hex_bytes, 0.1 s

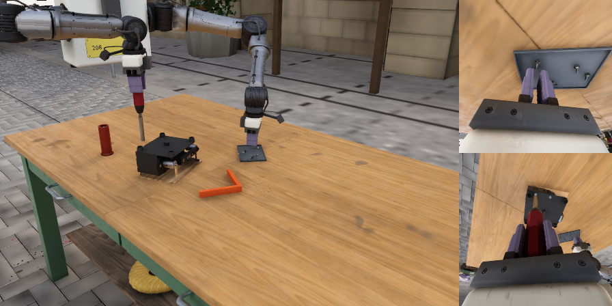R -290 302 1252, -1 100 1, 6 -1 100, 30. L 77 569 1456, -6 100 2, -17 0 -98, 11. Base. Camera 1363, -1 39 92, 100 2 0

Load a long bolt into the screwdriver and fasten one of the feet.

800800800800800800FEE8077FE82E800800800E2E800800800
